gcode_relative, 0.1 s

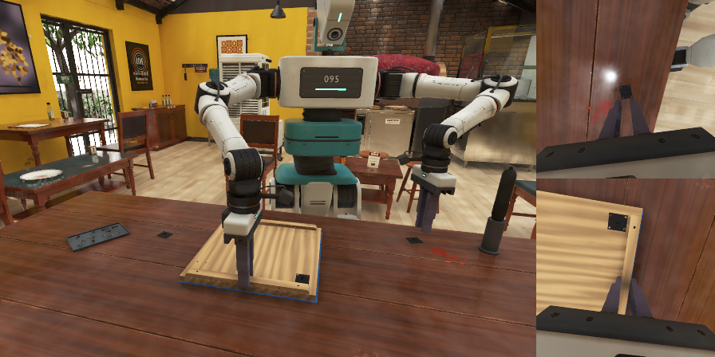R 598 -264 29, 0 0 -100, 97 -23 0, 19. L 399 238 50, 1 0 -100, -100 -4 -1, 20. Base. Camera 1149 -231 440, -95 3 -31, 3 100 1

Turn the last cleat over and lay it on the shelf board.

T1 G91 G1 X0.0 Y0.0 Z0.0 A0.0 B0.0 C0.0 S0.0
